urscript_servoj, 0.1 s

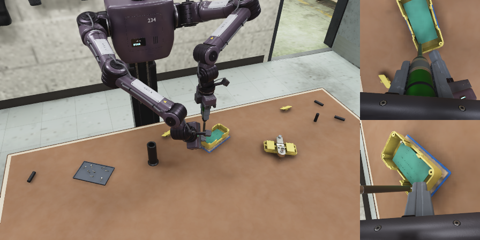R joints 75 -7 -107 39 -51 44 -99, 498 156 827, -36 61 -71, 79 -22 -58, 0. L joints 114 37 -123 108 -67 13 68, 460 173 936, -1 0 -100, 100 0 -1, 30. Torso joints 730. Base. Camera 1356 -212 1736, -73 22 -65, 30 95 -1
servoj([1.3146, -0.1196, -1.8655, 0.6785, -0.8965, 0.7667, -1.7326]) # right
rq_move(255) # right
servoj([1.9979, 0.6464, -2.1478, 1.8882, -1.1713, 0.2236, 1.1907]) # left
rq_move(186) # left
set_torso([0.730])
set_base([0.000, 0.000, 0.0000])

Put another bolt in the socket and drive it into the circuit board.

servoj([1.3150, -0.1185, -1.8638, 0.6809, -0.8970, 0.7646, -1.7322]) # right
servoj([1.9857, 0.6465, -2.1508, 1.8860, -1.1633, 0.2114, 1.1899]) # left
rq_move(255) # left
